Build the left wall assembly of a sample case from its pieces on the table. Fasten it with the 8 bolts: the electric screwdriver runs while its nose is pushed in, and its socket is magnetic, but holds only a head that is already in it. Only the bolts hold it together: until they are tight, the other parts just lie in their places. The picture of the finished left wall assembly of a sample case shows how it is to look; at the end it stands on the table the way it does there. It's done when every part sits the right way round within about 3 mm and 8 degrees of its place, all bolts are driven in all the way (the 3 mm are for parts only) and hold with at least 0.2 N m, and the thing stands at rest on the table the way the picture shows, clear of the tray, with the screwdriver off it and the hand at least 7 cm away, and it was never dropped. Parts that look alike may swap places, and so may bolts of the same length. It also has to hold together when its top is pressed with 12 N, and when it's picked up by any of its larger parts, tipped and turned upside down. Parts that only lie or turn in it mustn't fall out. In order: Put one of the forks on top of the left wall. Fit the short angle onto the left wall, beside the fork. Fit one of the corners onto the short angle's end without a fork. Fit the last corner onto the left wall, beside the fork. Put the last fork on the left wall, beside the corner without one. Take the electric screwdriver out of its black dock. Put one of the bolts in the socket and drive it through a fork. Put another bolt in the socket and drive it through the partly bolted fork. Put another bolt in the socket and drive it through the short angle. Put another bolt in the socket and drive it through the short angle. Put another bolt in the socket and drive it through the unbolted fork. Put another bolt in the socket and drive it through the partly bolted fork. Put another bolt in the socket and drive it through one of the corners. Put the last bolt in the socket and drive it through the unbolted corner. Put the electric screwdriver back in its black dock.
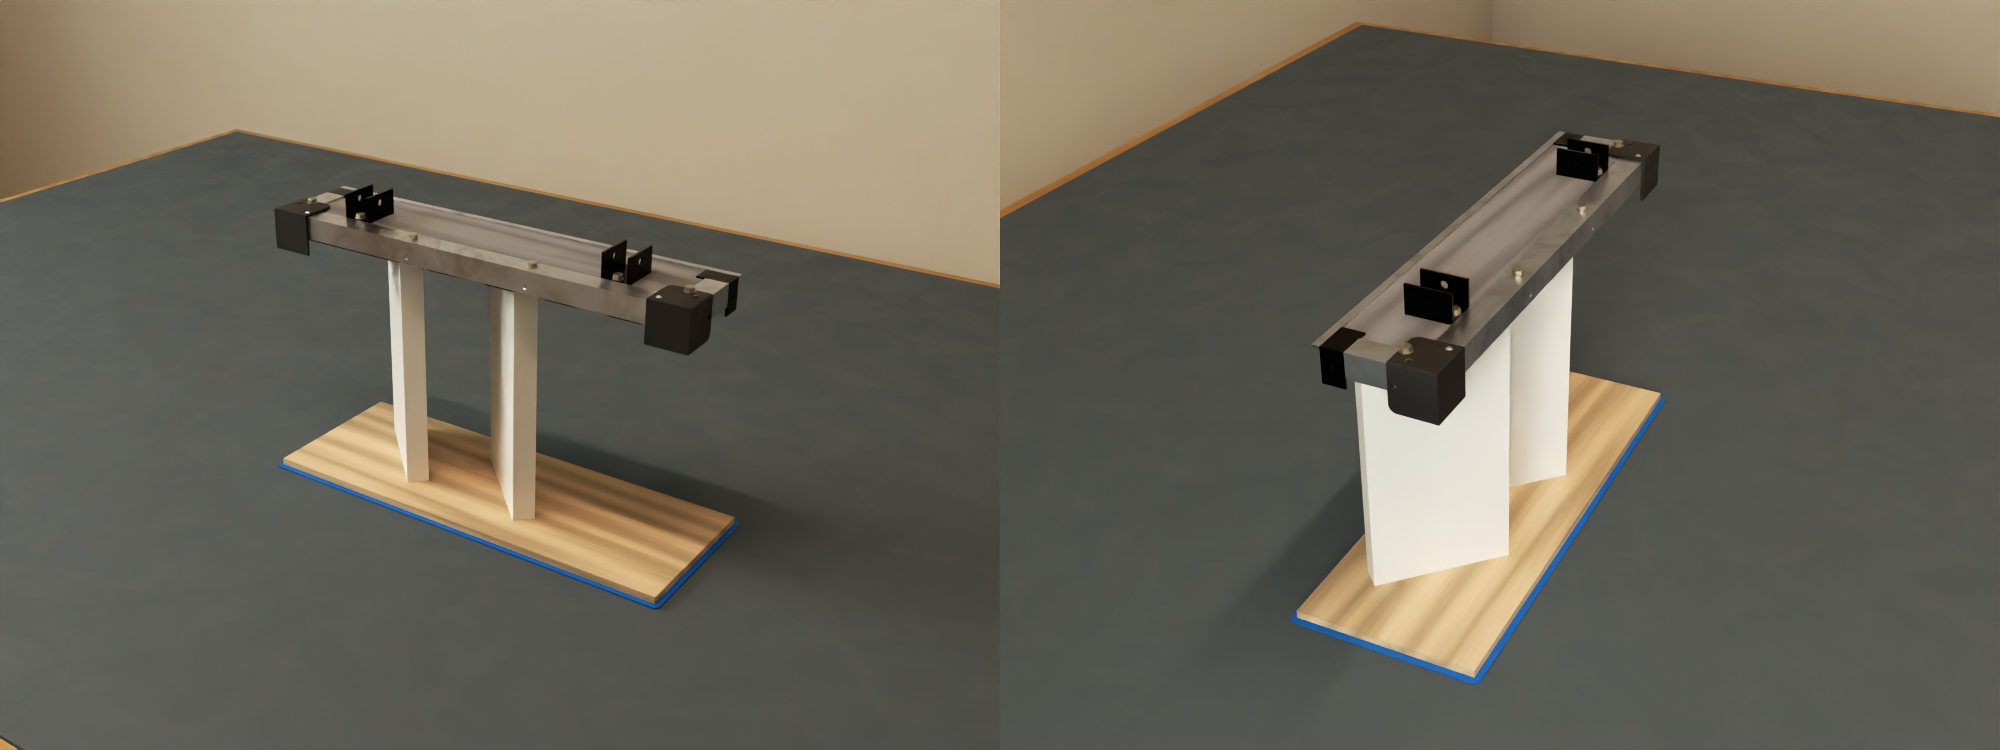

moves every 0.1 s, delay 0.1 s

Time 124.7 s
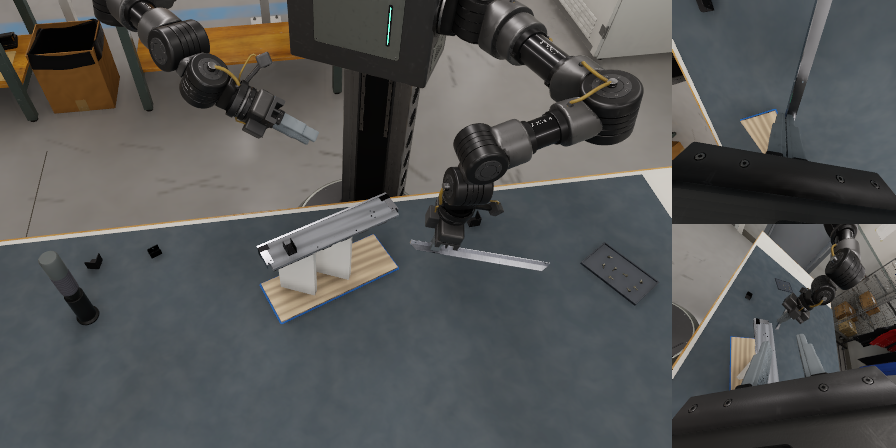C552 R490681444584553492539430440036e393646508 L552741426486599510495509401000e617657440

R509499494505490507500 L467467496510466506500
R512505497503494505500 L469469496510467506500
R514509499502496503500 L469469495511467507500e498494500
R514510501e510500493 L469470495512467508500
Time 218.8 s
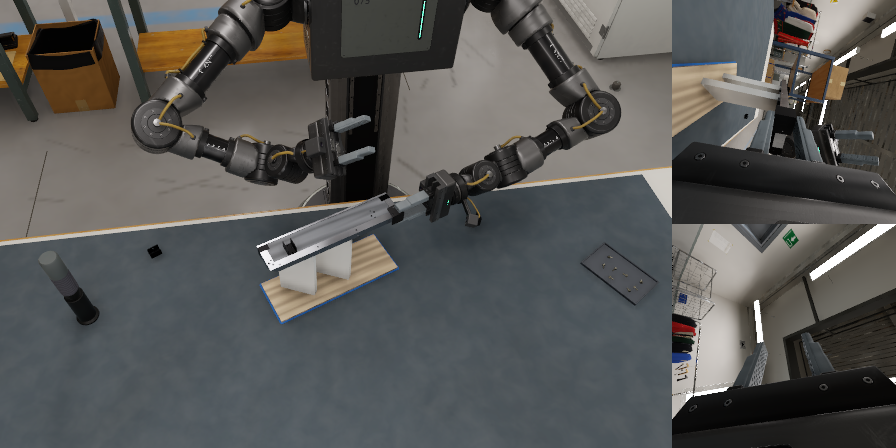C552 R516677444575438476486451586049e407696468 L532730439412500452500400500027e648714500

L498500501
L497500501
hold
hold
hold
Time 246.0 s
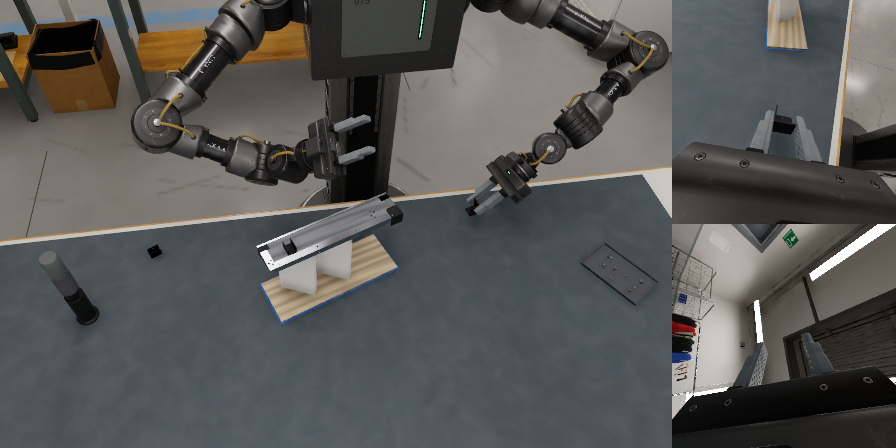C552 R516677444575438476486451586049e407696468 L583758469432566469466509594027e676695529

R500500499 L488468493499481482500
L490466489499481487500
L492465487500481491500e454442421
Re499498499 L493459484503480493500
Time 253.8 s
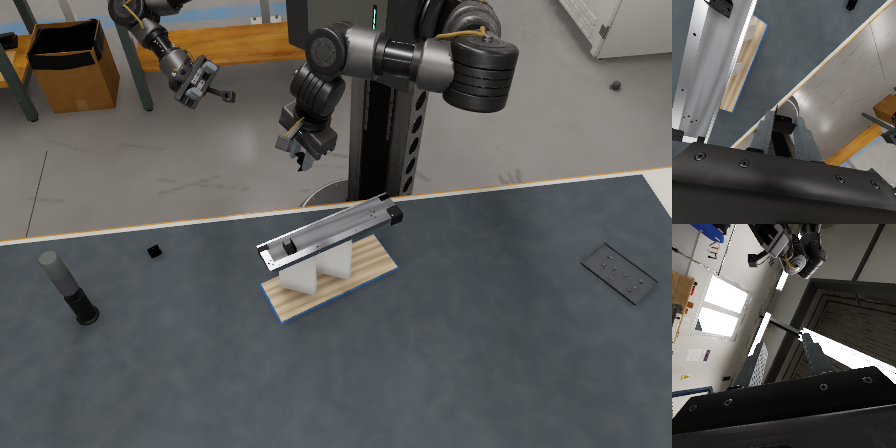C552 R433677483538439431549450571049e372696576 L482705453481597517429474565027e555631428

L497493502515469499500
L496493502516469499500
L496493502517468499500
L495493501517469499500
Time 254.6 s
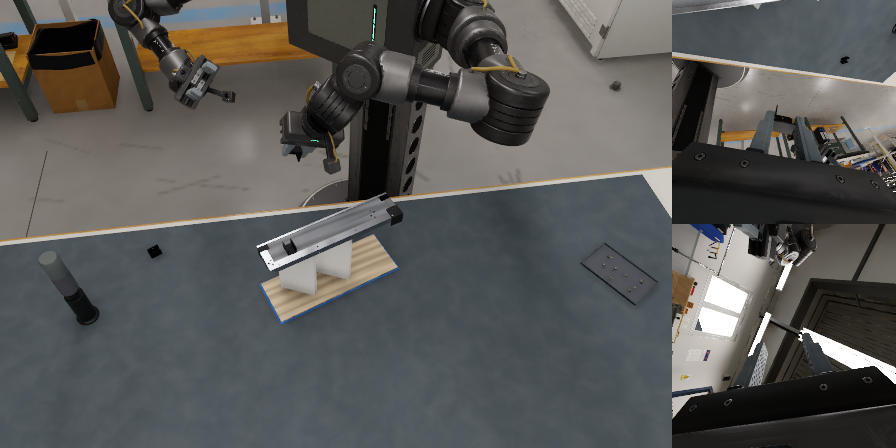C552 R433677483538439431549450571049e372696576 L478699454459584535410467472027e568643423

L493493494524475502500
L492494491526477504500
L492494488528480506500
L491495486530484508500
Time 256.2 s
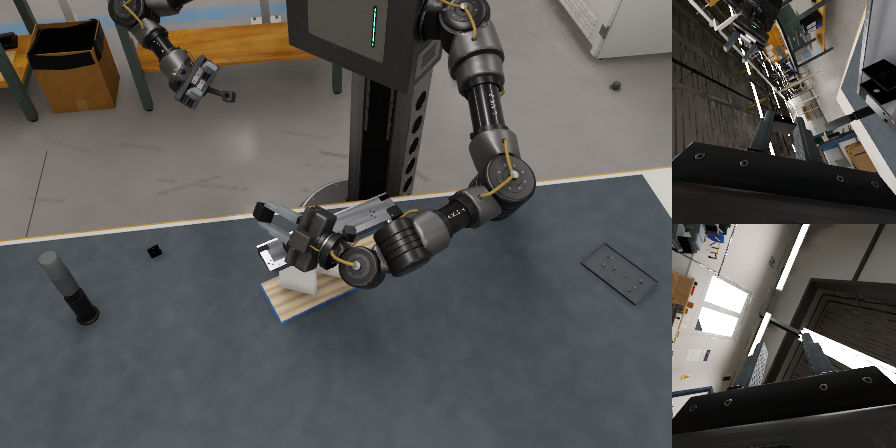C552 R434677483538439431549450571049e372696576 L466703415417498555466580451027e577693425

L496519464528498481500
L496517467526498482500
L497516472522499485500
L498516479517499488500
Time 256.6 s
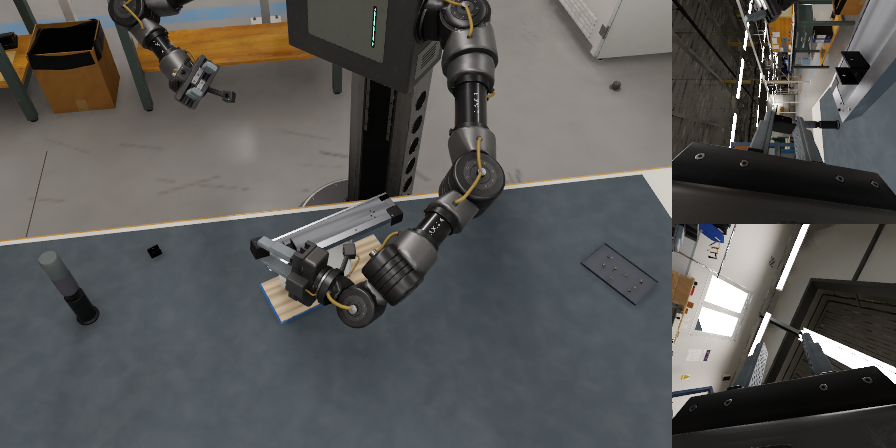C552 R434677483538439431549450571049e372696576 L465711401415498553489598486027e562691424

L500515485511499491500
L501516492505500495500
L502515498
L501510500500500500500
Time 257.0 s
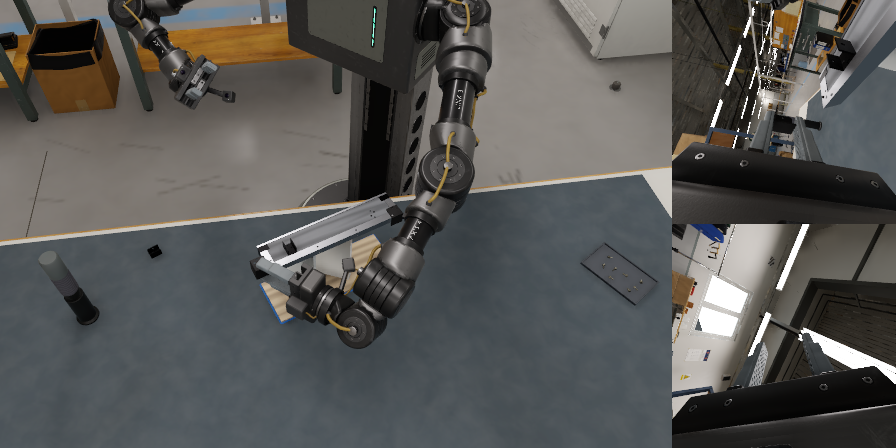C552 R434677483538439431549450571049e372696576 L465718395415500552500600500027e550689425

hold
hold
hold
hold
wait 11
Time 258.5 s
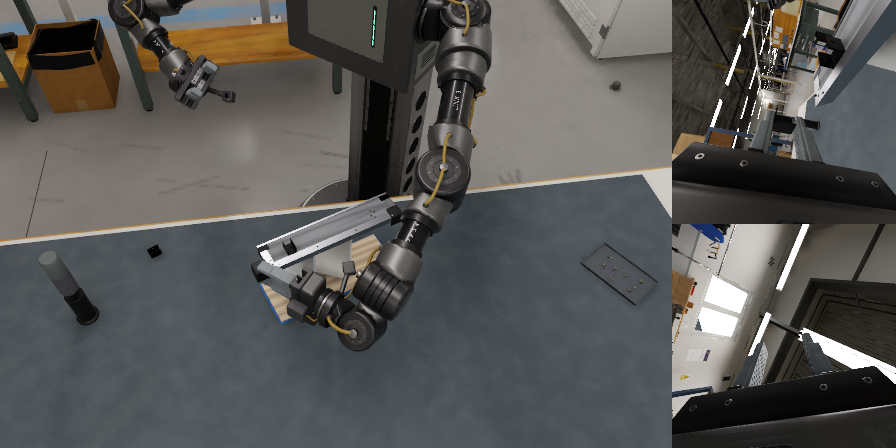C552 R433677483538439431549450571049e372696576 L465719395415500552500600500027e549690425

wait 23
L500501501
L501508500
L501516500
L501521500
L501521501
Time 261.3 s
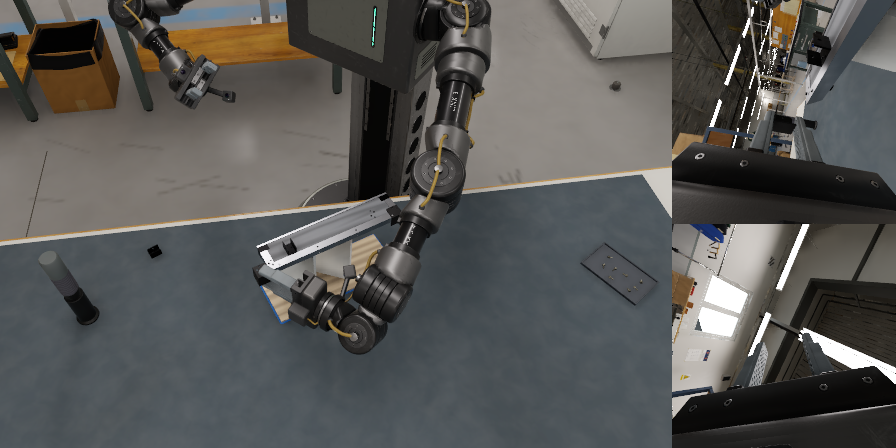C552 R434677483538439431549450571049e372696576 L466723395415500552500600500027e547692426

L503517504
L504511508
L507505513
L510502517
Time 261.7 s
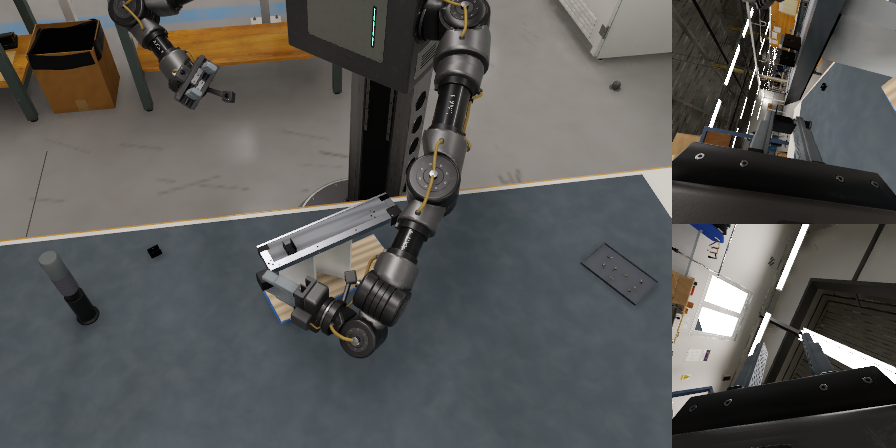C552 R433677483538439431549450571049e372696576 L467730398415500552500600500027e546696428

L510500517
L508499515
L505499509
hold
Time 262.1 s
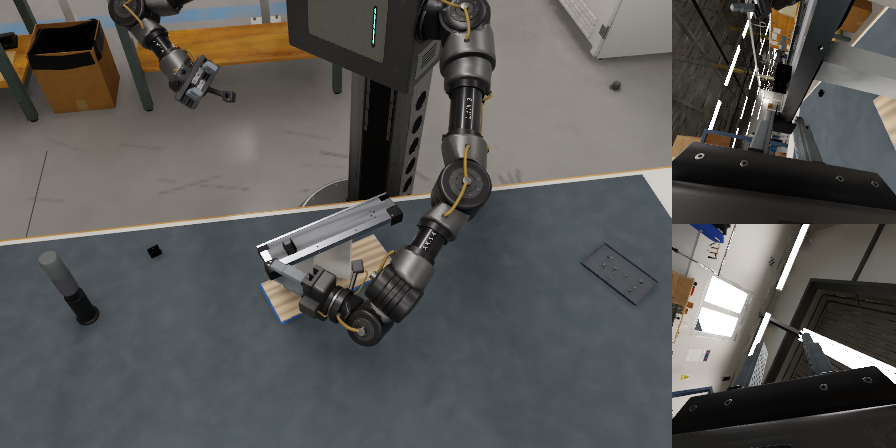C552 R434677483538439431549450571049e372696576 L470730404415500552500600500027e559698426

hold
hold
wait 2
L500499501
hold
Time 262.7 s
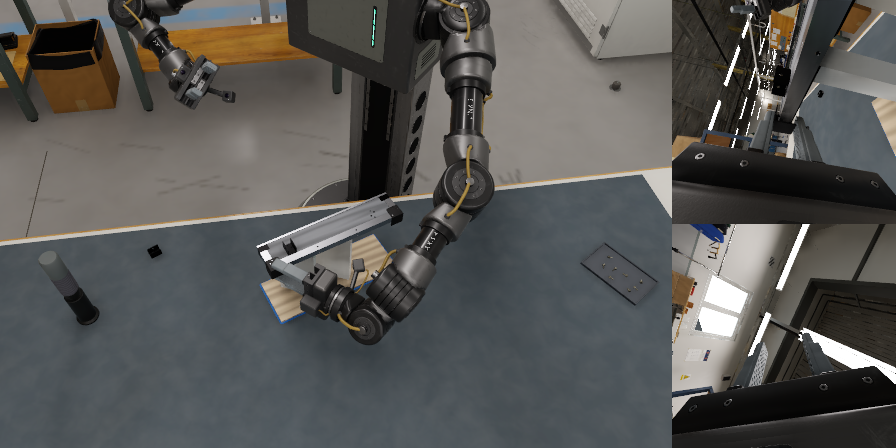C552 R433677483538439431549450571049e372696576 L470730404415500552500600500027e560698426

hold
L501500501
hold
hold
hold
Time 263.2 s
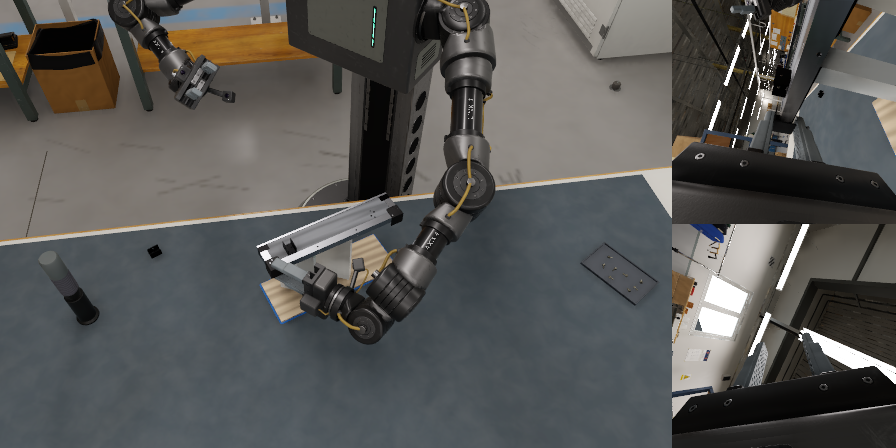C552 R433677483538439431549450571049e372696576 L470730404415500552500600500027e561698426

L501500502
hold
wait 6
Le493496500
hold
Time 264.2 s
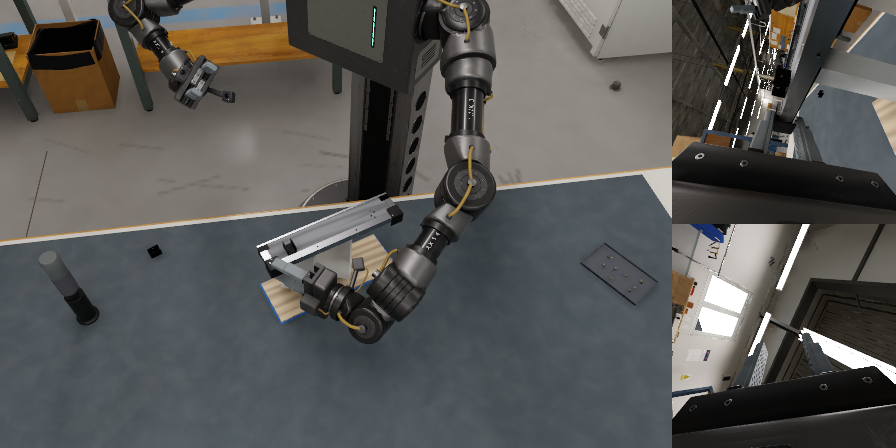C552 R433677483538439431549450571049e372696576 L470730404414500552500600500027e561699426

hold
L500500502
hold
hold
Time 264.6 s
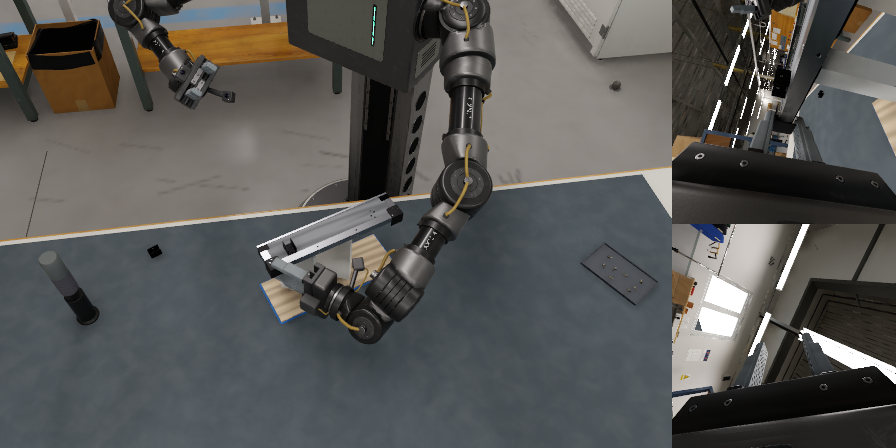C552 R433677483538439431549450571049e372696576 L470730405414500552500600500027e559698426

L501499502
hold
L500500502
hold
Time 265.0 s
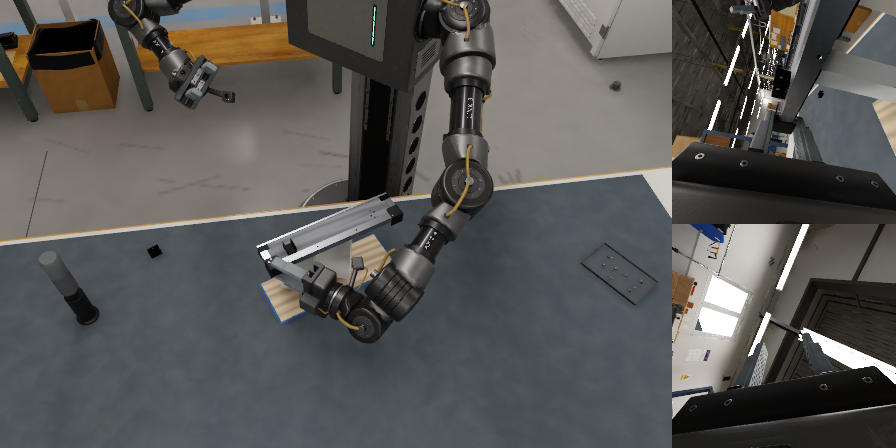C552 R433677483538439431549450571049e372696576 L470730405414500552500600500027e560698426

L501499502
hold
L501499501
hold
Le496499500
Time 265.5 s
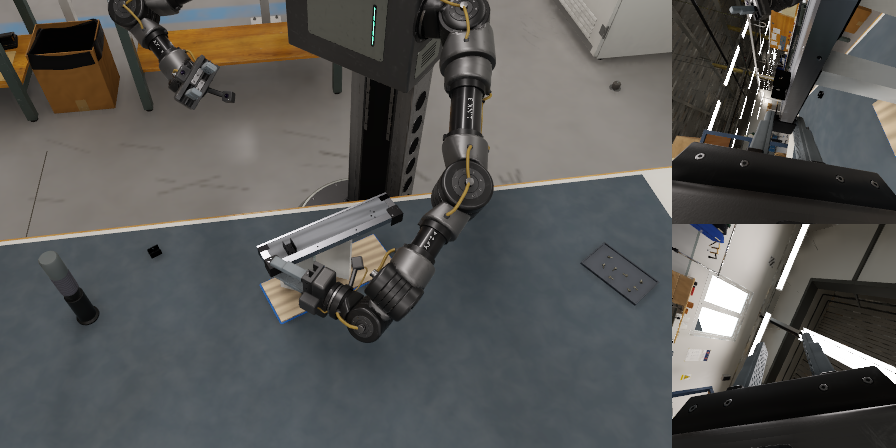C552 R433677483538439431549450571049e372696576 L470730405414500552500600500027e560698427

hold
L501499502
hold
L500499502
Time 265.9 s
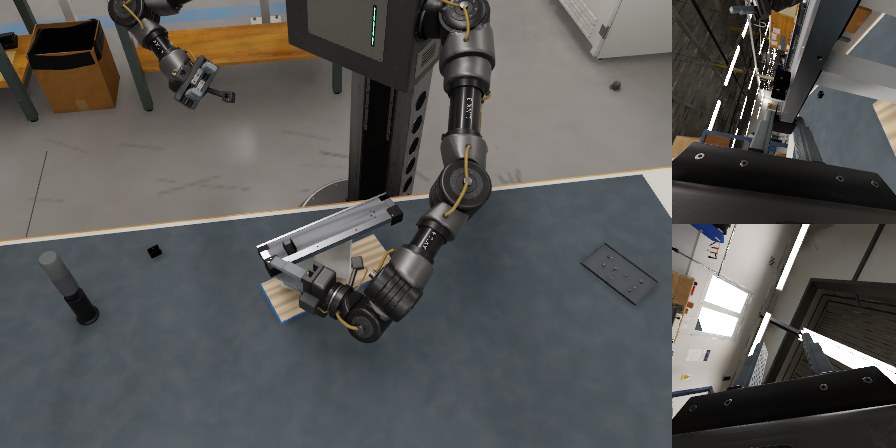C552 R433677483538439431549450571049e372696576 L470730405414500552500600500027e559698427

hold
L500499503
hold
hold
hold
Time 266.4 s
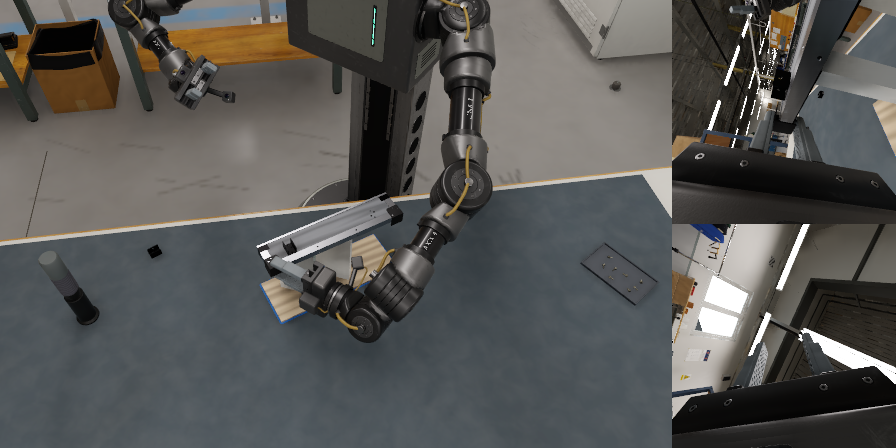C552 R433677483538439431549450571049e372696576 L470730405414500552500600500027e559698427

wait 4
L500501503
L500503503
L500506503
hold
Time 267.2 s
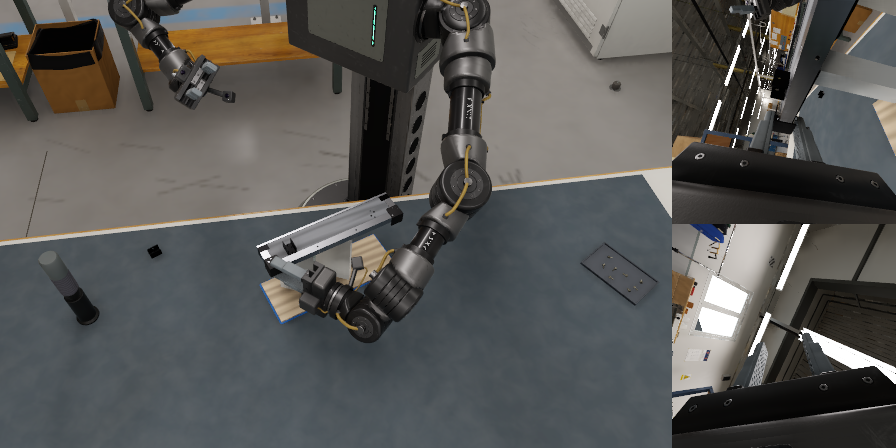C552 R433677483538439431549450571049e372696576 L470730405414500552499600500027e559698427

hold
hold
L500502503
hold
L500503503
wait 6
Le494499500
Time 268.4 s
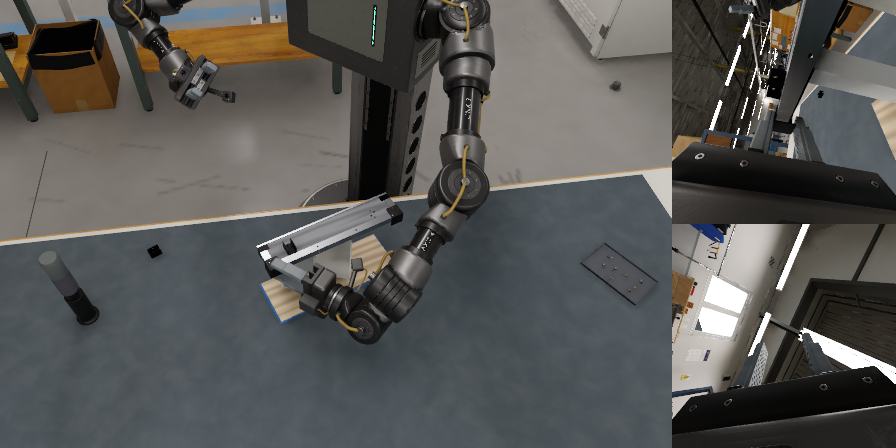C552 R434677483538439431549450571049e372696576 L470731405414499552499600500027e558699427

hold
hold
hold
hold
hold
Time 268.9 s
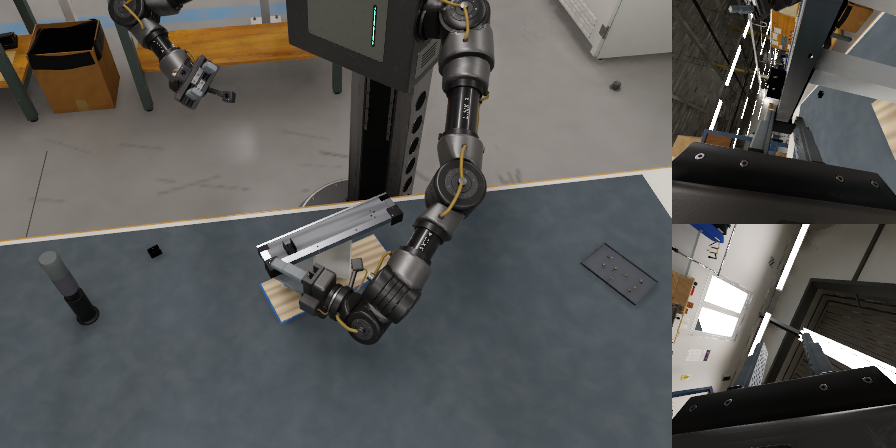C552 R434677483538439431549450571049e372696576 L470731405414499552499600500027e557698427

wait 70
L500503503500500499515
L500503503500500499511
hold
hold
R500500500500500500497 L501500500
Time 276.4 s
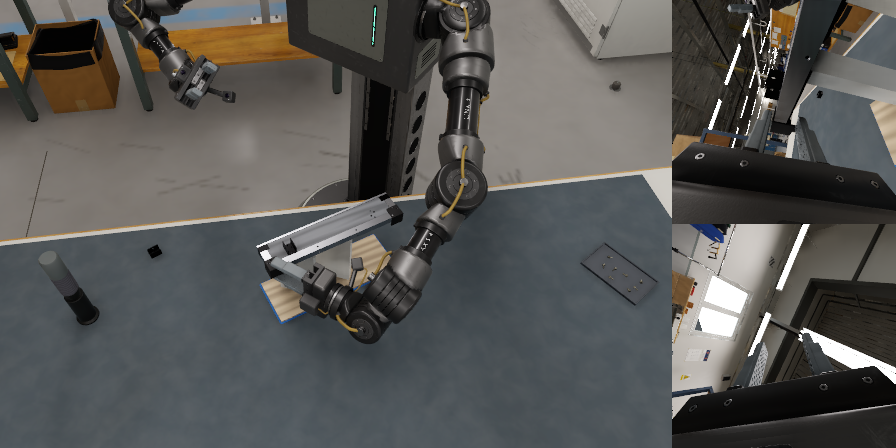C552 R434677483538439431549450571049e372696576 L470732406414499551500600500038e557699427

L507499495
R500500499 L514498490
R500500499500500500497 L518494487
L519490487
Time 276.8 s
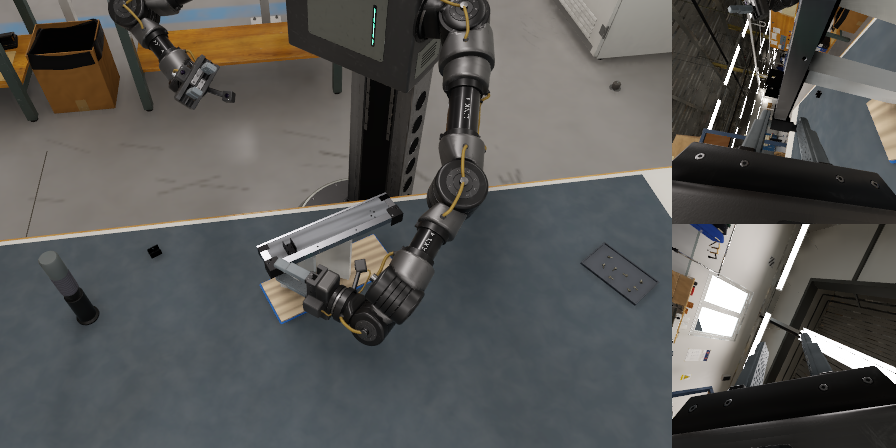C552 R433677483538439431549450571046e372696576 L472732404414500552500600500038e558698427

R500500500500500500497 L519485490
L519481494
R500500501500500500497 L518476501
L518474509
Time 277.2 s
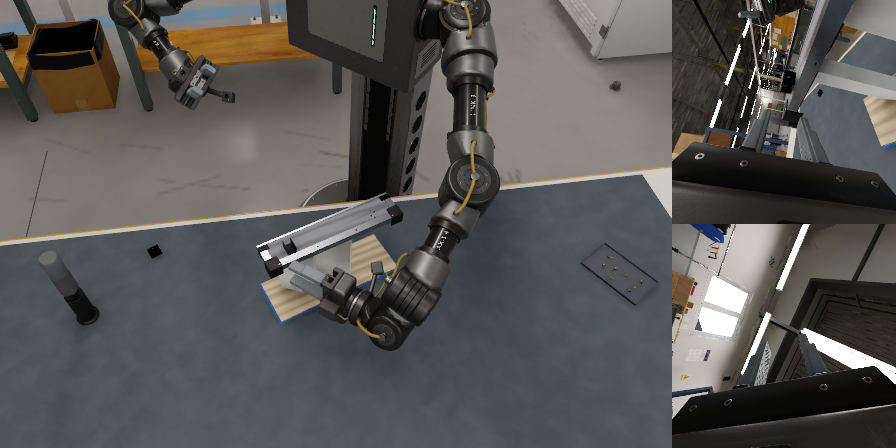C552 R433677483538439431549450571040e372696576 L480726400414500551500600500038e563694425

R500500500500500500497 L518470520500501500500
L520466527e550520511
L523463531
L526463532
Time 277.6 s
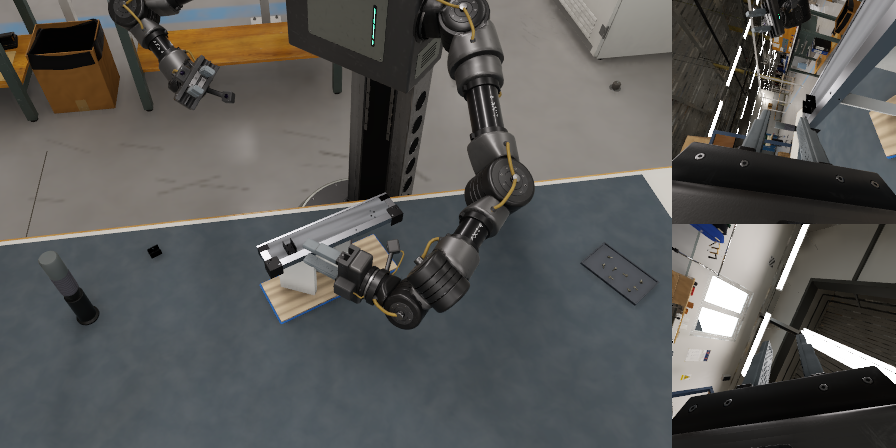C552 R433677483538439431549450571034e372696576 L487714407415500552500600500038e580697427

L525464531
L522467529
R500500500500500500503 L517473524
L514479519
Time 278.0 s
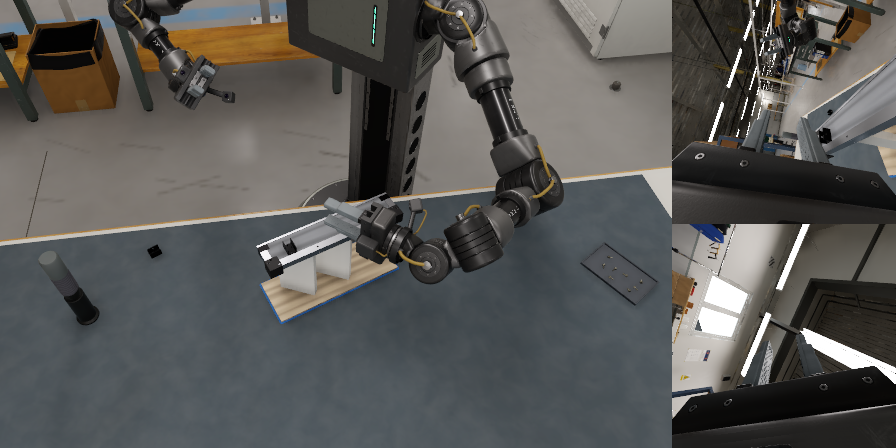C552 R433677483538439431549450571034e372696576 L497700419414501552500600500038e597705434

L508487511
L503495505
R499500500500500500497
L500500500
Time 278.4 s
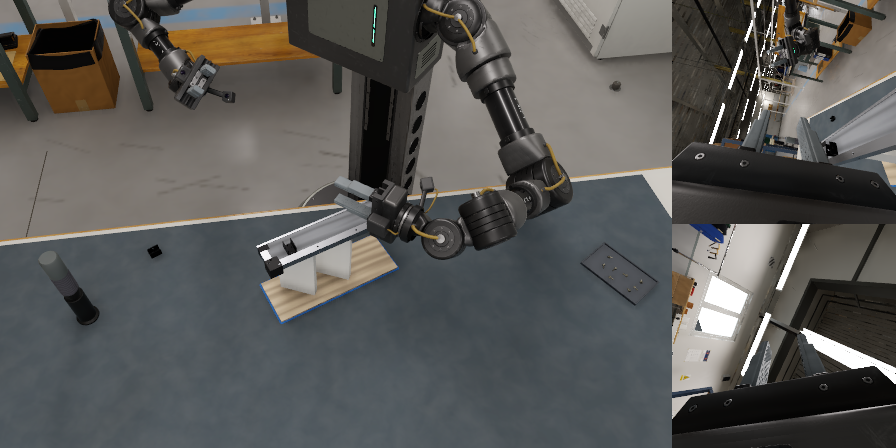C552 R434677483538439431549450572037e372696576 L501694424414500552500600500038e602707437

hold
R501500501500500500496
hold
R500500500
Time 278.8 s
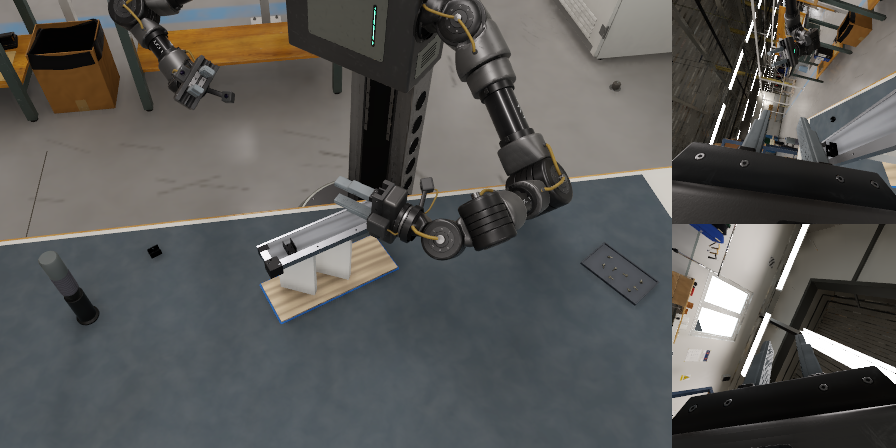C552 R433677483538439431549450572033e372696576 L501694424415500552500600500038e602707437

hold
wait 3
B500500502
R503500498500499500500 L504500499500499500500 B500500511
R508500492500498500500 L513500498500497500500 B500500526
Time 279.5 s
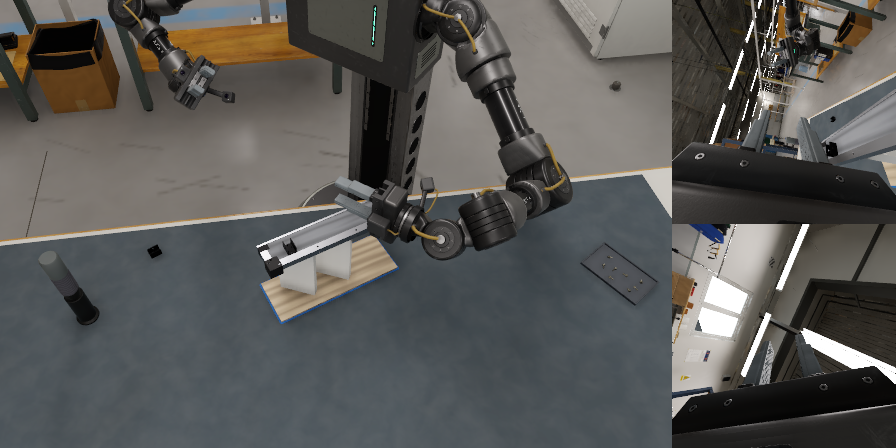C552 R434677483539439431549450572033e372696576 L501694424414500552500600500038e602707437

R516499485500495500500 L525500497500495500500 B500500542
R522499481500494500500 L534500497500494500500e534498518 B500500554
R523499482500494500500 L534500498500494500500 B500500563
R519500487500495500500 L527500501500495500500 B500500569
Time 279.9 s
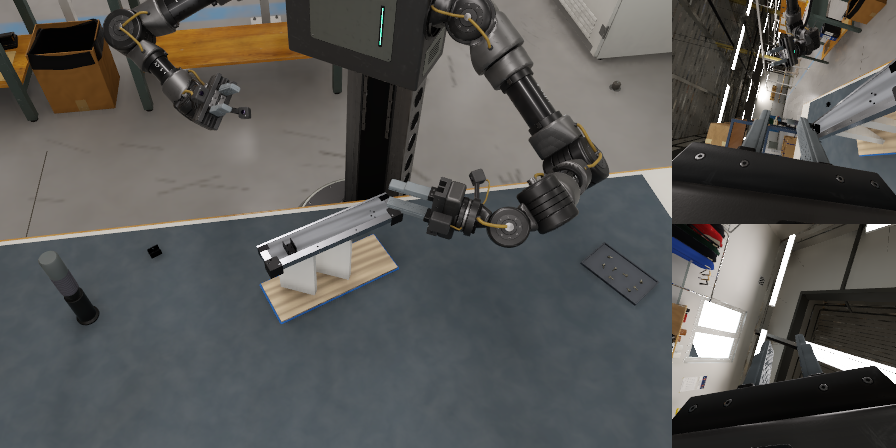C552 R452677466551439440534450580033e374697553 L530694422406500533500600500038e624707452

R514500491500496500500 L520499503500496500500 B500500573
R510500495500497500500 L513500503500497500500 B500500574
L507500502 B500500570
R499500501e499496499 L499500500 B500500563
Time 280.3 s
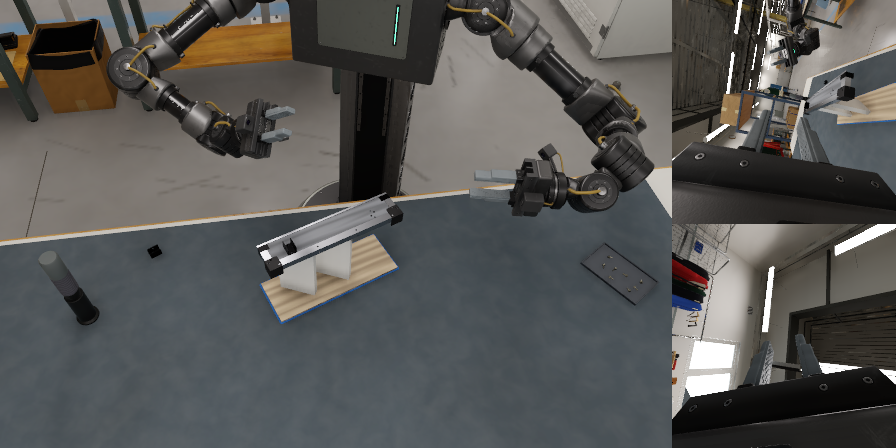C552 R482677451565438456511450586033e384698516 L568694429400500507501600500038e653706483

R491500503500502500500 L490499497500502500500 B500500553
R484500505500504500500 L481500494500504500500 B500500541
R478501506500505500500 L475500491500505500500 B500500526
R473501507500506500500 L470500489500506500500
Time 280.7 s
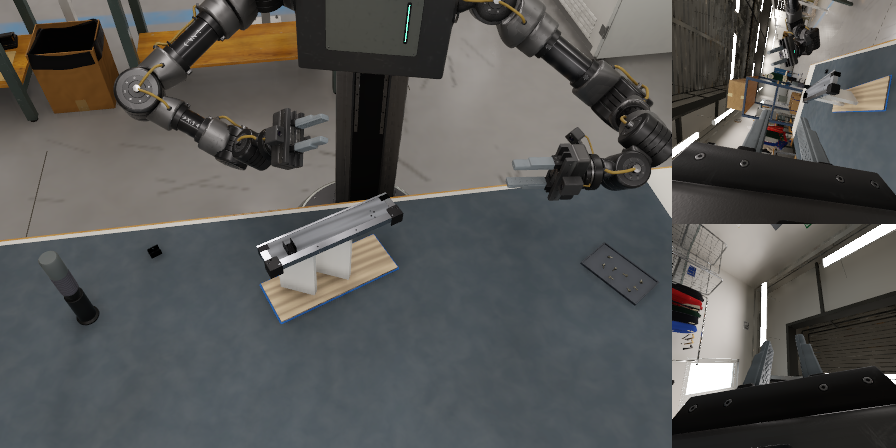C552 R495677447570439464502450587033e393697495 L583694435400500496500600500038e663707502

R472500507500507500500 L469499488500507500500
R476500506500506500500 L473499490500506500500
R485500505 L483499494
R495499503500501500500 L494501498500501500500
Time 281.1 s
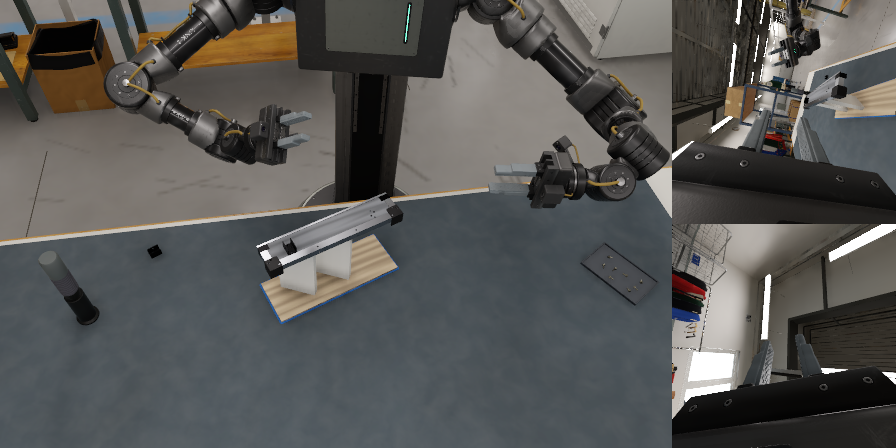C552 R486677449567439458508450586033e387697500 L573694431400500504500600500038e656707492

R499499501 L499500499
hold
L499500500
hold
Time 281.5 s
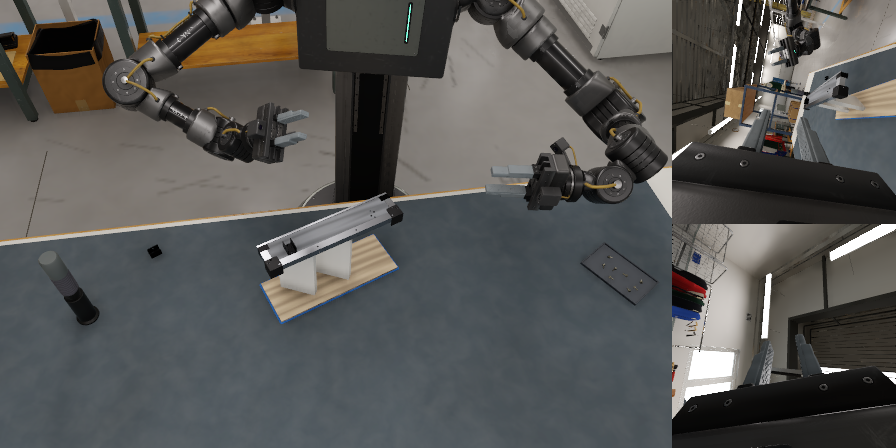C552 R485677449567439458509450586033e386696502 L572694430400500504500600500038e655707491

hold
R501500501
R500500500
hold
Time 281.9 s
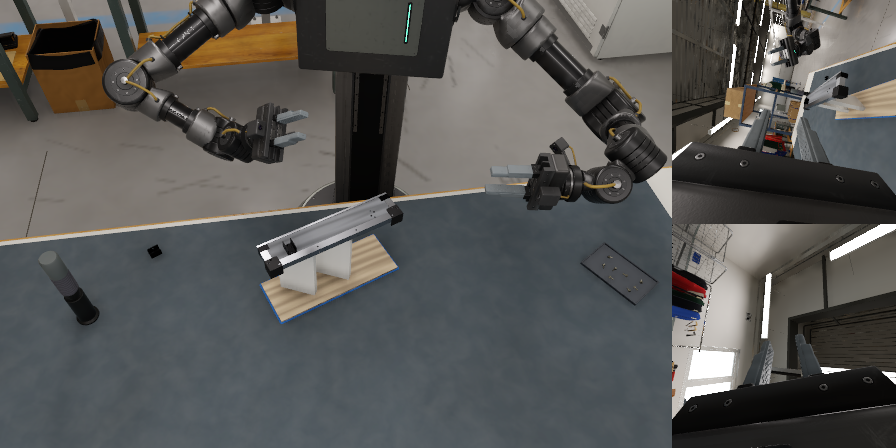C552 R485677450567439458509450586033e386696502 L572694430400500504500600500038e655707491

hold
hold
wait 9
R499502500501500501500
R496508497503502505500
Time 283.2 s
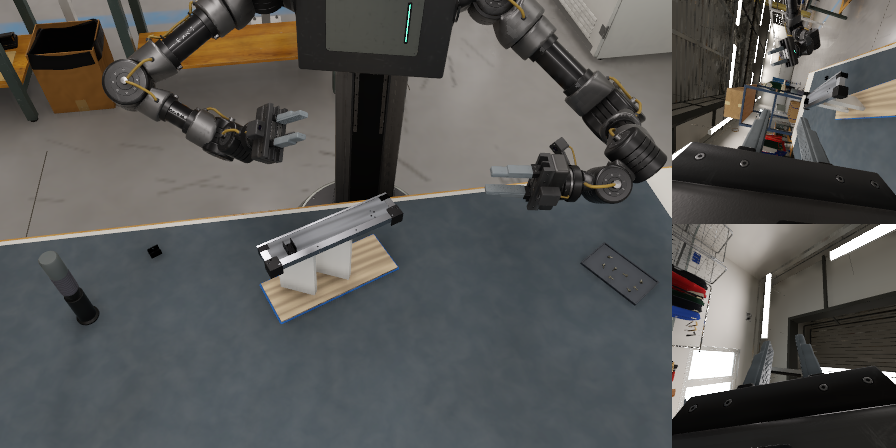C552 R485677449567439458509450586033e385696502 L572694430400500504500600500038e655707491

R491517494505503509500
R484526490508505514500
R480534487511506518500
R475540485513507521500
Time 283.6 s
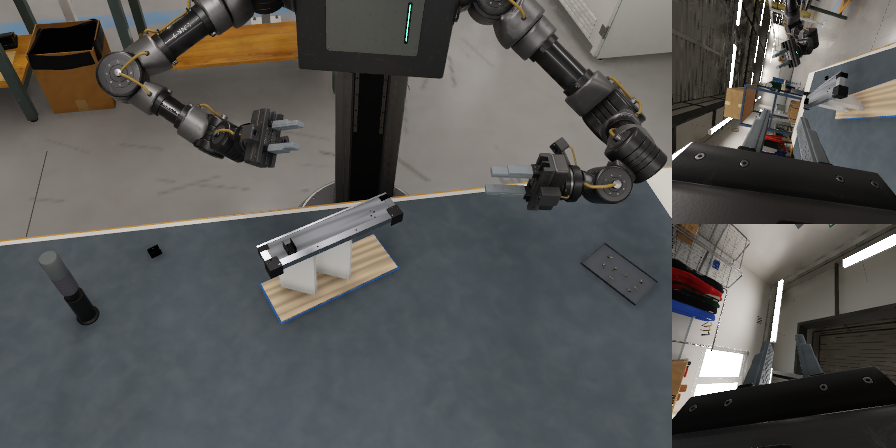C552 R481683447572450451518446582033e381693507 L572694430400500504500600500038e655707491

R472546483515508523500e480471524
R468549483517509525500
R467550485519509524500
R465549488521510524500
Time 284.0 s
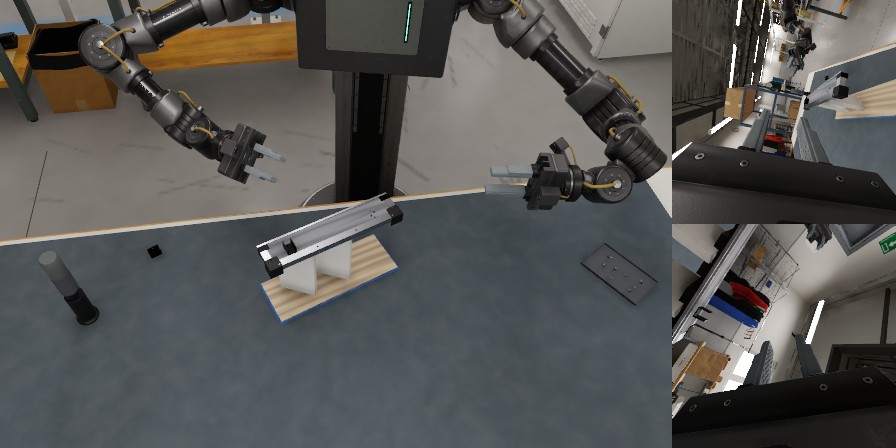C552 R470701440576485436544441567033e373682516 L572694430400500504500600500038e655706491

R464548490523512523500
R464544494524513521500e494474507
R463542497526514519500
R461537499527516518500
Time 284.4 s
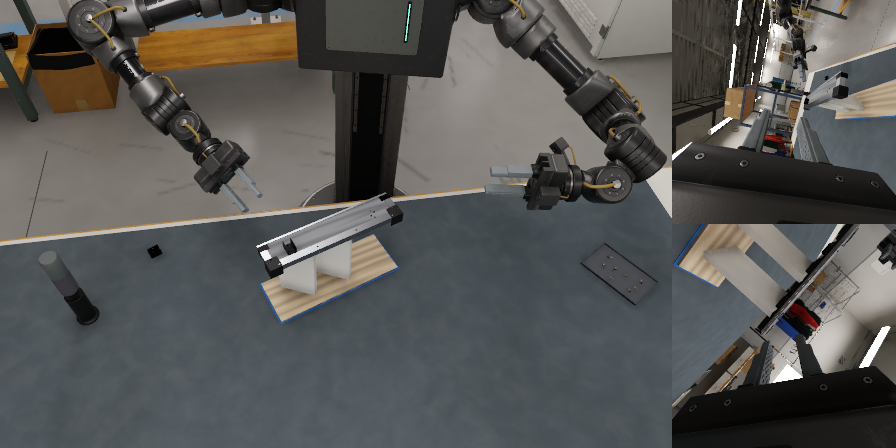C552 R456721436563528428571442539033e369673522 L572694431400500504500600500038e655707491

R460532501528517515500
R458530503528518513500
R455529505528519511500
R453526505528520509500
